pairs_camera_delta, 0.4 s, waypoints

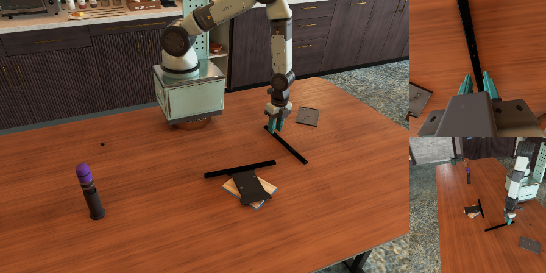R 296 -33 1237, 1 81 59, -91 25 -33, 28. Camera 1505, -1 -80 -59

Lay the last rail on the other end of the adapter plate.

position x=+0 y=+18 z=+13
